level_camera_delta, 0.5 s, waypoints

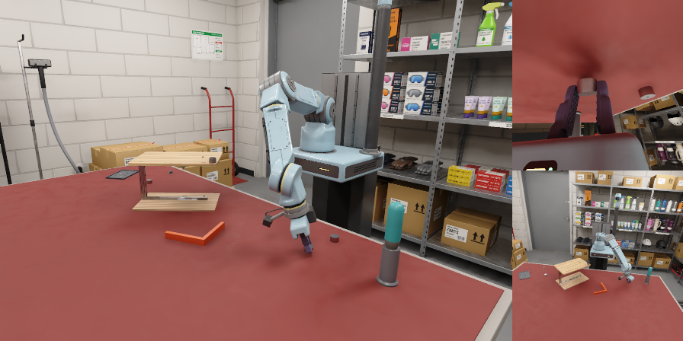R 144 422 822, 34 94 -4, 13 -1 99, 25. Base. Camera 450, 0 26 97, 100 -1 0

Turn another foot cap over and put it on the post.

R502498500503499525496 B500500500
